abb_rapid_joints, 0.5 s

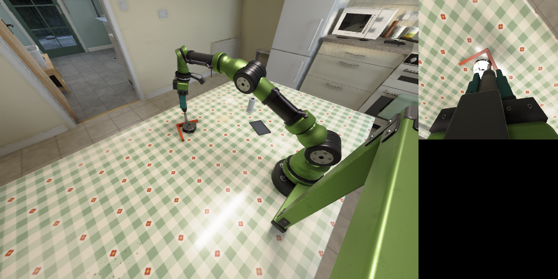R joints -15 56 -18 40 -7 98 -80, 588 111 153, 6 14 -99, 79 -61 -4, 37. Camera 38 445 547, 50 -47 -73, -69 -73 0
MoveAbsJ [-14.5,56.0,-18.4,40.3,-7.2,98.0,-80.0], vmax, fine, tool0;
g_MoveTo 36.5;

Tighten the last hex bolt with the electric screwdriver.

MoveAbsJ [-14.4,56.2,-18.6,39.0,-7.6,98.2,-79.9], vmax, fine, tool0;
g_MoveTo 0.0;
